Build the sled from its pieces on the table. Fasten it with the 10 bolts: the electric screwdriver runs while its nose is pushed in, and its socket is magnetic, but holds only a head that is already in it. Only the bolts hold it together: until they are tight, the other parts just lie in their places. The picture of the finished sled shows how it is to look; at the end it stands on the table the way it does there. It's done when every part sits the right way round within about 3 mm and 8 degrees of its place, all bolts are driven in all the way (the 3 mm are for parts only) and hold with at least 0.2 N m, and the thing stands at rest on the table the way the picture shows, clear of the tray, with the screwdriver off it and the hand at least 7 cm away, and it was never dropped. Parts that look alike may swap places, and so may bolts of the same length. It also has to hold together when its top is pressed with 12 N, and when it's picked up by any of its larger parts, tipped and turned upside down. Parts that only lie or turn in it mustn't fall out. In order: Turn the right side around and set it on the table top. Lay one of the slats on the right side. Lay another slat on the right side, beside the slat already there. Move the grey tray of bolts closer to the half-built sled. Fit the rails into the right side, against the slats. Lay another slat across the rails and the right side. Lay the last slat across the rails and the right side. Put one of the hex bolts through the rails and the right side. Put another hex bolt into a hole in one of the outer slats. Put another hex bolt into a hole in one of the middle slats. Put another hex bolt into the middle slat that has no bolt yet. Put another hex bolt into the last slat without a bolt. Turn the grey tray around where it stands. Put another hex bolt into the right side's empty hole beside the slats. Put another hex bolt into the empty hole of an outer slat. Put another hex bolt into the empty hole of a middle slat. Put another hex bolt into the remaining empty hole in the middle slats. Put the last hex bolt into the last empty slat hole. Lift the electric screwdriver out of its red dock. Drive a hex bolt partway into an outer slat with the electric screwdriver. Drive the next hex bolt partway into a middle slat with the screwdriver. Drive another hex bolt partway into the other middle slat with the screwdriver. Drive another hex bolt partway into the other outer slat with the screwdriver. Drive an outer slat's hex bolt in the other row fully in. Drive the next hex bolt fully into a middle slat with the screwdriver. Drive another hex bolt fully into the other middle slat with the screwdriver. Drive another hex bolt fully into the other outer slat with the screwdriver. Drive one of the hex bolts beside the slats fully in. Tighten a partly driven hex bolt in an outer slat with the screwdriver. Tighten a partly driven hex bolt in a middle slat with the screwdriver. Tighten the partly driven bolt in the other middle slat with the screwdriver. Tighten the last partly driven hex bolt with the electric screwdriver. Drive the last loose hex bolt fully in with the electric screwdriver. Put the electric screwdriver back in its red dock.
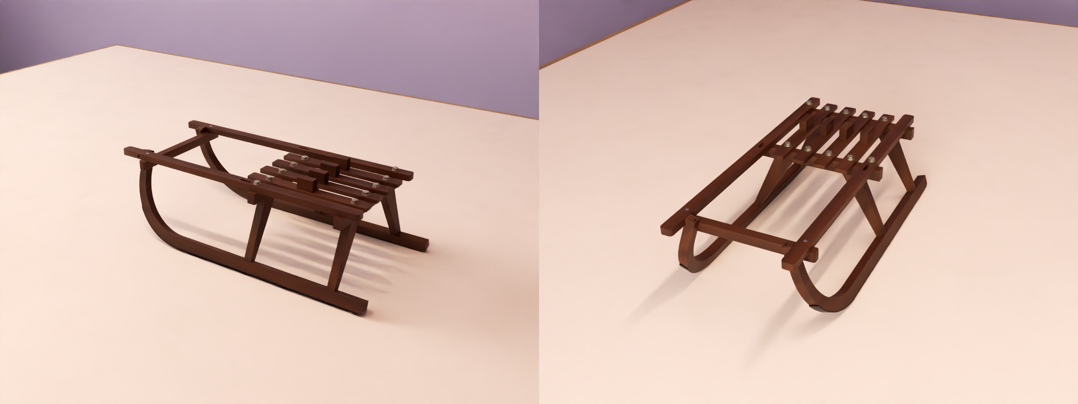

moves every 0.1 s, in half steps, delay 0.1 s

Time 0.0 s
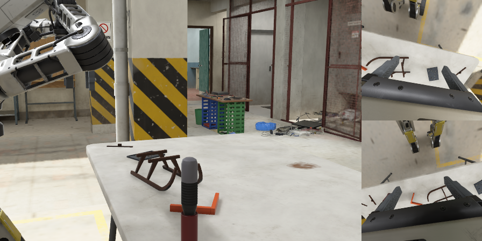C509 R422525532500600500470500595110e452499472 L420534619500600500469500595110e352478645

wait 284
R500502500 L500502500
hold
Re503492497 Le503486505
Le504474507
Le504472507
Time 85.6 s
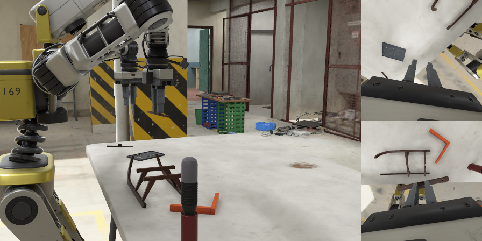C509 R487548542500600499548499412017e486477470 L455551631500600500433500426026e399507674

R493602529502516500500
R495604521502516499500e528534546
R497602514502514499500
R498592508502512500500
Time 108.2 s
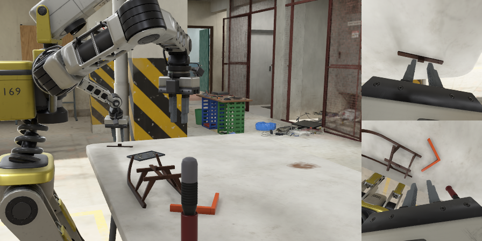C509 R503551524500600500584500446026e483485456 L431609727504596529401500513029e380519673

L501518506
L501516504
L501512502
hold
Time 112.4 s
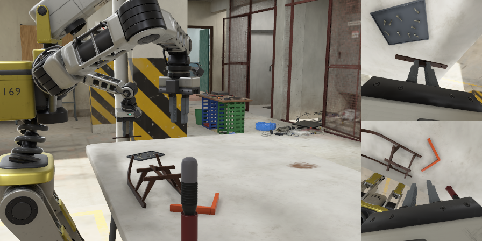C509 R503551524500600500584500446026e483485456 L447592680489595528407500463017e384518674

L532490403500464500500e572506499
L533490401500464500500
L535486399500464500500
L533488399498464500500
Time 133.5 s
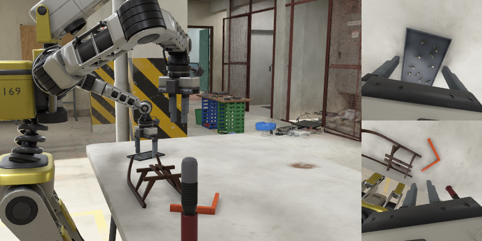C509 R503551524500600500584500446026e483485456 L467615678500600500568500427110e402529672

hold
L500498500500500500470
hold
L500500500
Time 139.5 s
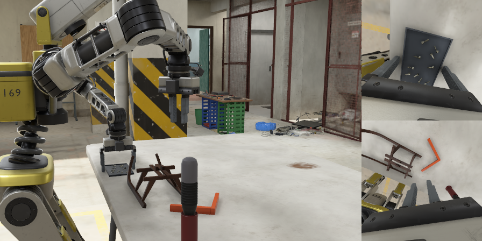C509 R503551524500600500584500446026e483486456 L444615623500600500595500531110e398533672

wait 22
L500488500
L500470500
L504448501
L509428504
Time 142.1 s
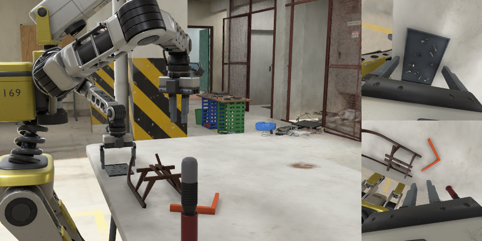C509 R503551524500600500584500446026e483486456 L444611623500600500595500531110e398532672

L513414507e492462506
L516406510
L519402513
L521400514
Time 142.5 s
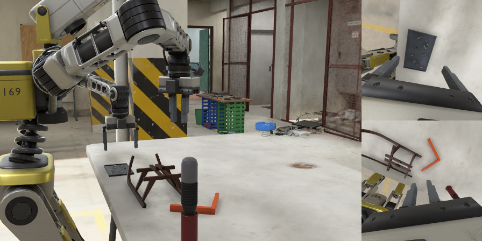C509 R503551524500600500584500446026e483485456 L447591625500600500595500531110e395525674

L524400512
L524400512
L522402512
L520406511
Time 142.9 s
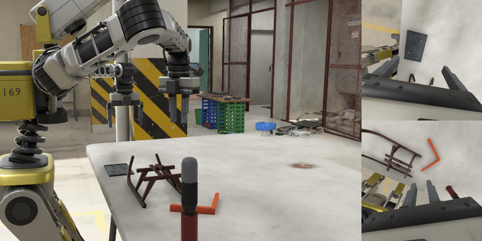C509 R503551524500600500584500446026e483485456 L452569628500600500595500531110e396519674

L518418511
L517434508e519476498
L513456507
L509480504
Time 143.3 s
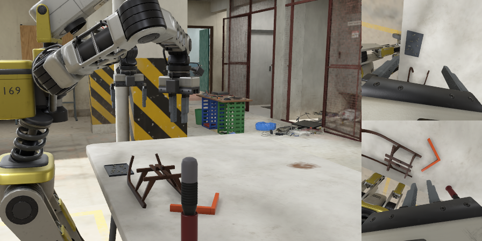C509 R503550524500600500584500446026e483485456 L455552630500600500595500530110e400514674

L505494503
hold
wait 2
L500500500
hold
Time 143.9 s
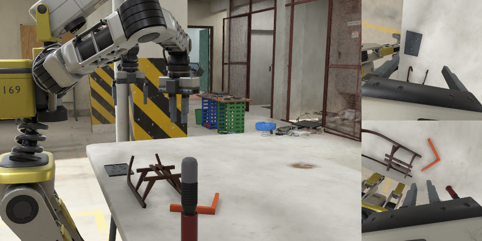C509 R503551524500600500584500446026e483484456 L456550630500600500595500531110e401512674

hold
R500500502 B499500503
R501500506500498500500 L495500503500498500500 B497500510
R502500515500496500500 L485500509500496500500 B494500520
R502500525500494500500 L478500513500494500500 B492500529
R501500529500492500500 L476500515500492500500 B489500537
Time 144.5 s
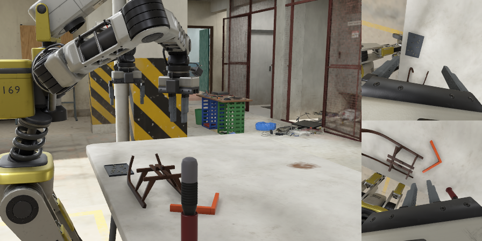C509 R503551529500600500587500450026e485484459 L451550632500600500594500535110e394512674

R503500528500492500500 L476500515500492500500 B487499544
R500498525500492500500 L477500511500492500500 B485499551
R498498524500494500500 L477500509500494500500 B484499557
R496500524500494498500 L477500509500494500500 B482499563
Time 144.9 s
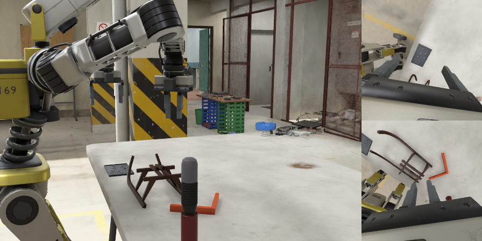C509 R498551547499600500595500468026e492483476 L428550639500600500585500552110e365512669

R497500522500494498500 L478500507500494500500 B480499569
R495500519500496500500 L480498505500494500500 B479499573
R494500517500496500500 L483498504 B478498576
R497500514500496500500 L487500501500498500500 B478498578
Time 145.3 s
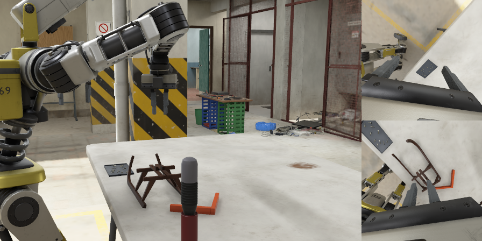C509 R483551572500600499600500496026e496483505 L390550640500600500567500574110e315512648

R498500508 L492500498500498500500 B478498580
R497500505502498500500 L494500501 B477498580
R497500503 L496500501500498502500 B477499580
B478499578
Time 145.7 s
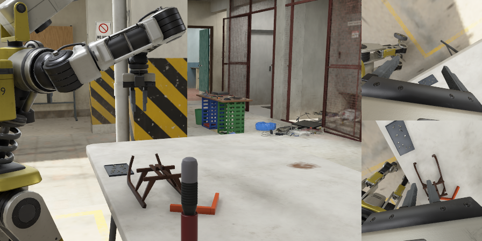C509 R463551590500600500597500522026e493483528 L355550631500600499546500589110e282512619

R502500499 L504500501500500500500 B479498575
R506500493500502500500 L508500502500502500500 B479498572
R509500490 L512500501 B480499568
R510500492500504500500 L512500503500504500500 B482499562
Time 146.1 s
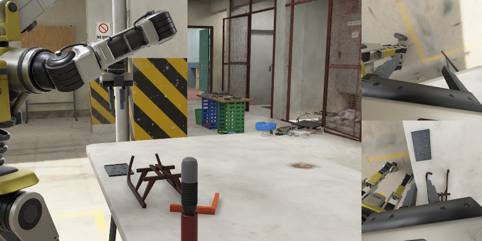C509 R445551598500600500591500541026e488483541 L331550618500600499527500596110e264512596

R513500491500506500500 L513500507500506500500 B484499556
R517500488500506500500 L518500509 B486499549
R517500488500504500500 L520500509500504500500 B488500542
R517502488500506500500 L520500511500506500500 B491500534
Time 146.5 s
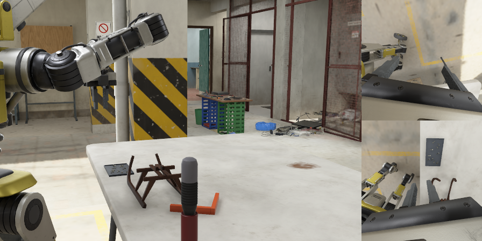C509 R431551601500600500584500554026e483483552 L315550603500600500512500599110e252512573

R522502487500508500500 L519500513500508500500 B493500526
R524500485500506500500 L523500514500508500500 B495500518
R525500483500506500500e516498475 L525500514500508500500 B497500509
R524500485500508500500 L523500514500506500500 B495500502
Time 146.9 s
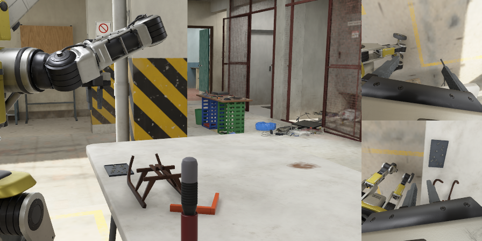C509 R427551600500600500582500557026e482484554 L312550598501600500509500600110e250513565

R520500486500508500500 L521500514500506500500 B486500500
R513498489 L515500508 B473500500
R506498491 L506498499502502500500 B459500500
R501498494 B449500500
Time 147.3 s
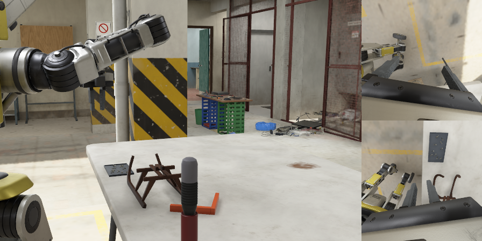C509 R431551592500600500585500553026e484484544 L315551595500600499513501599110e252513564

B443500500
B440500499
R500500500 L500500500 B440500499
B444500500
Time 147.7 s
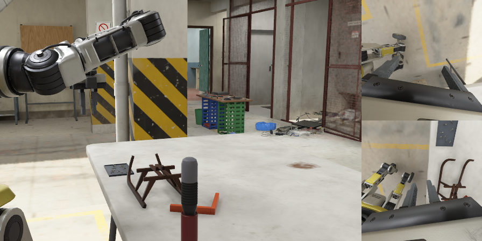C509 R427551567500600500585500553026e481485519 L312550571500600500514500599110e249513540

B452500500
B462500500
B474500500
B488500500
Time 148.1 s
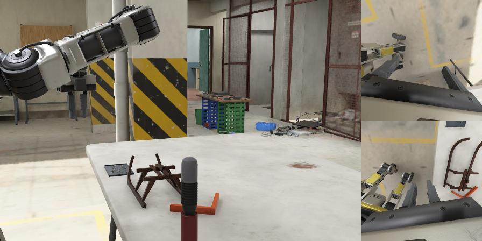C509 R424550544500600501585500553026e478485497 L309550549500600500514500599110e246513519

R501502502498502500500 L501502504 B498500497
R506502501 L506502508498502500500 B501500490
R512502493500504500500 L515500508498504500500 B501500481
R518500484500506500500 L521498507500506500500 B500500473
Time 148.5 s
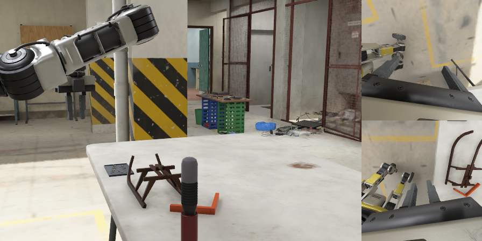C509 R426551541500600500586500551026e478485493 L310551547500600500515500599110e246513518

R521500482500508500500 L524500510500508500500 B499500465
R521500482500508500500 L524500512500508500500 B499500457
R519498480500506500500 L524500510500508500500 B500500449
R517500480500506500500 L525500508502506500500 B500500442
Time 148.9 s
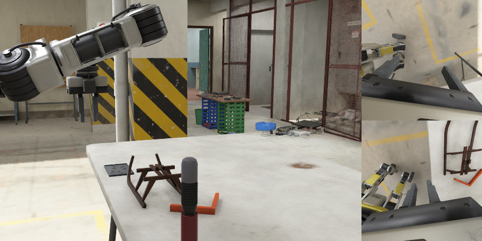C509 R438551530500600500593500537026e484486475 L325550554500600499531501595110e258513534

R517500482500506500500 L523500506502506500500 B500500437
R515500483500506500500 L520500503500506500500 B500500432
R510500484500506500500 L518500502500504500500 B500500428
R508500485 L516500502500504500500 B500500424
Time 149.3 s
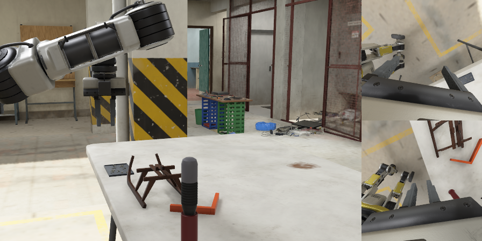C509 R454551509500600500599500514026e487489445 L350550559500600500553500585110e280513555

R505500487500504500500 L512500501500504500500 B500500421
R502500490 L511500499 B500500420
R502500492 L506500499500502500500 B500500420
L504500499 B500500420
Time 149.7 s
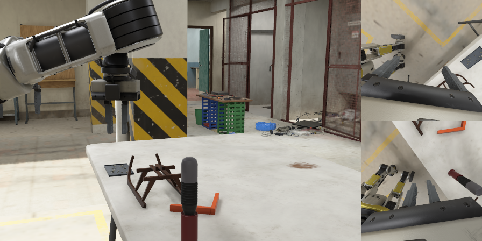C509 R466551479500600500599500484026e478491404 L382550558500600499576501566110e318513576

B500500421
R500500502 L498500501 B500500424
R501500506 L493500502 B500500427
R500500510500498500500 L491500504500498498500 B500500432
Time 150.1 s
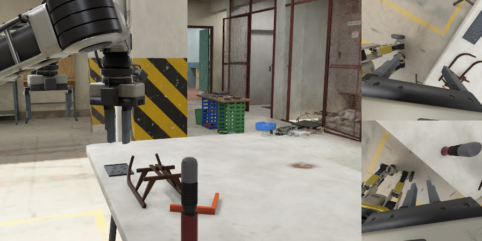C509 R469551456500600500593500463026e467491384 L403550551499600499588501548110e340513582

R501500513500496500500 L488500505500496500500 B500500437
R501500515500496500500 L486500507500494500500 B500500442
R502500517500496500500 L485500509 B500500449
R503498521500494500500 L483500510500496500500 B500500456
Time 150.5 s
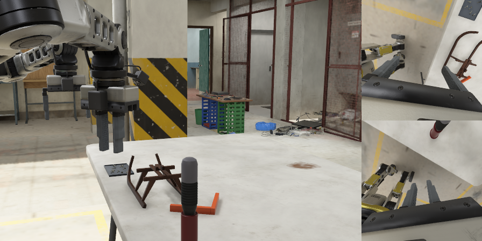C509 R467551437500600500585500447026e452490366 L419550542500600500595500532110e363513584

R504498524500494500500 L482500514500494500500 B500500464
R504500524500494500500 L482500516500492500500 B500500472
R506500526500494500500e514484528 L480500516500492500500 B500500481
R505500528500492500500 L478500515500492500500 B500500490
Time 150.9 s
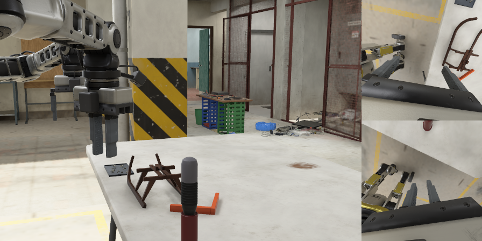C509 R466551430500600500581500442026e444488361 L425550538500600500597500525110e373513584

R505500528500492500500 L477500517500492500500
R506500524500494500500 L480500516500494500500
R504500517500496500500 L487500511500496500500
R502500509500498500500 L493500504
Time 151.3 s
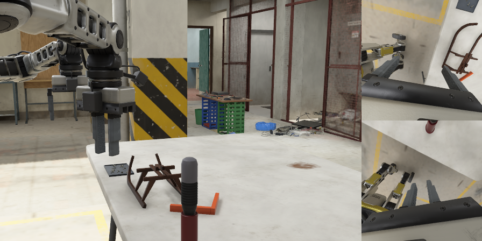C509 R467551434500600500583500445026e446485366 L422550541500600500596500529110e367513585

hold
R500500502 L498500501
L500500502
hold
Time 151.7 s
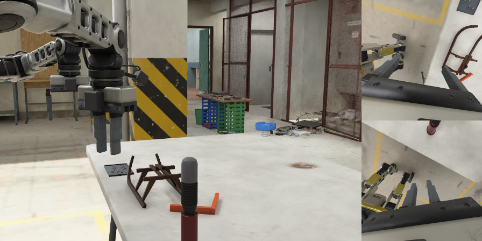C509 R467551435500600500584500445026e446485367 L421550541500600500596500529110e367513586

hold
hold
hold
B503500500
B512500500
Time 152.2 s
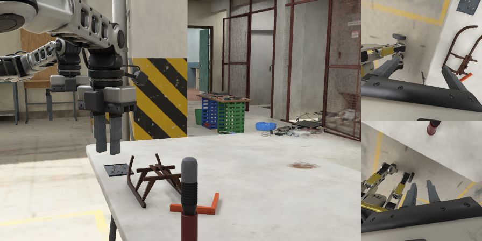C509 R467551435500600500584500445026e446485367 L421550541500600500596500529110e367513585

B525500501
B537500501
R503502503 L503502503 B548500501
B555500501
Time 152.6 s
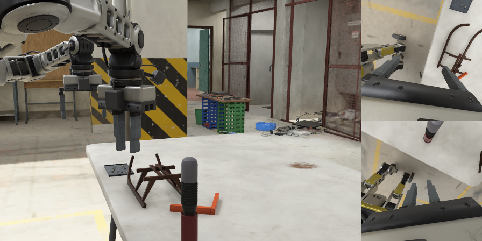C509 R478551439500600500584500445026e456485370 L433550545500600500596500529110e376513588

B560500501
L500500500 B561500501
R502500500 B560500502
B556500502
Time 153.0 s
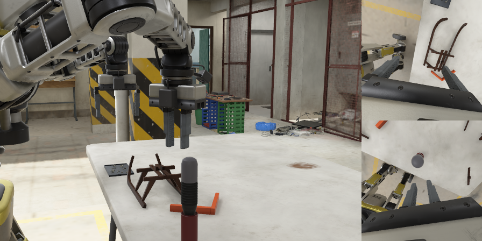C509 R504551448500600500584500446026e481485378 L458550554500600500595500530110e400513596

B550500501
R498500500 B540500501
L498500500 B529500501
R497498497 L499500498 B516500500
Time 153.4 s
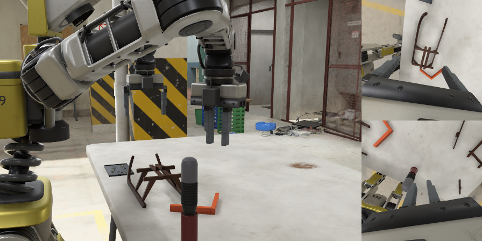C509 R525551455500600500584500446026e506485386 L478551561500600500595500530110e423513604

R497498497
hold
hold
hold
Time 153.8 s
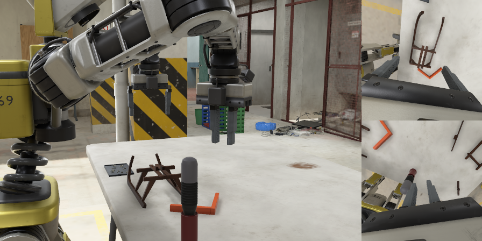C509 R526551455500600500584500446026e506485386 L479550560500600500595500530110e425513604

hold
hold
hold
hold
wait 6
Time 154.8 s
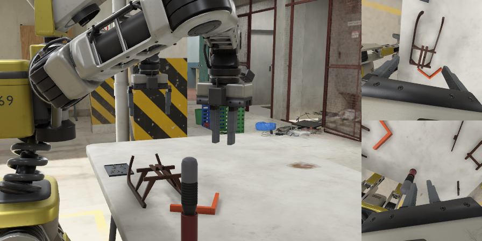C509 R526551455500600500584500446026e507485386 L479550561500600500595500530110e425513604

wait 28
R500492498
R503476497502504499500
R519472488505510495500
R546490472508514494500
R566516459510518492500
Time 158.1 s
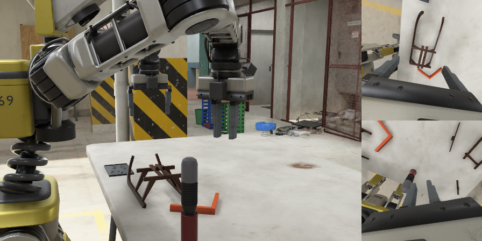C509 R528547454502600502582500443026e505484384 L479550561500600500595500530110e425513604

R571542454513522491500
R571556454513526489500
R571560454512528486500
R571562454512528484500
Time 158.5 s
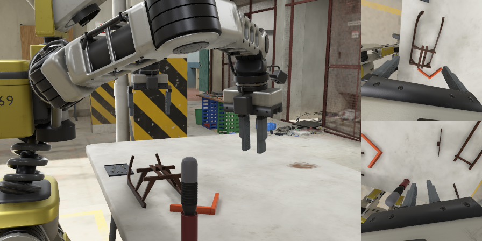C509 R543554444509599510572500430026e502492376 L479550560500600500595500530110e425513604

R571562454513528483500
R571562454513530483500
R571562456511530482500
R571562456509530482500
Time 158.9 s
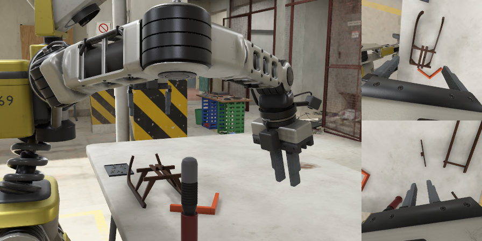C509 R559568434524596516555500416026e500500371 L479550560500600500595500530110e425513604

R571562456509530480500e504534499
R573564456509528480503
R572564458507526481500
R571566464504526483495
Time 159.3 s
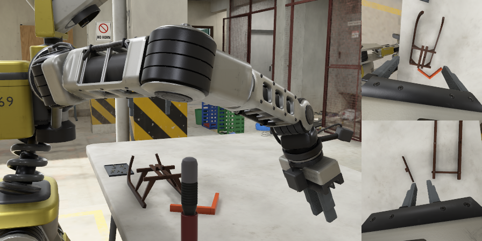C509 R574582423540590515535500406029e501507371 L479551560500600500595500530110e425514604

R565568471504522484500
R558564481503518486500
R547554493503514488500
R534542502502510492500
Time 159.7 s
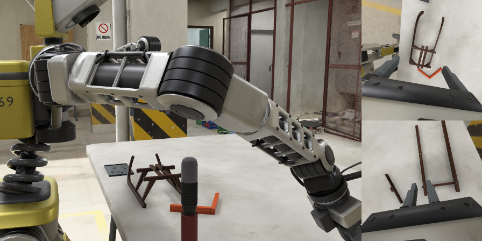C509 R589597416552585509519499402024e508514378 L480550560500600500595500530110e425514604

R523530506
R513518505
R505508503
hold
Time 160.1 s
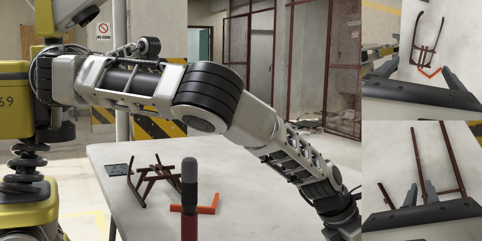C509 R594604417555583508514500401024e511519384 L480550561500600500595500530110e425514604

hold
hold
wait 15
R502502500
R506512501
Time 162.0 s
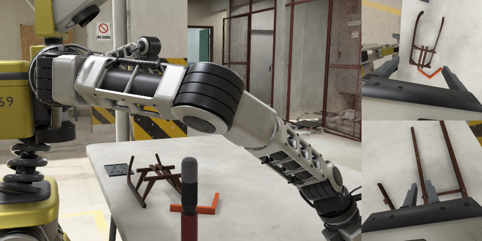C509 R594604417555583508514500401024e512519384 L479550561500600500595500530110e425514604

R510522502
R514526501500502500500
R516526502
R512522501
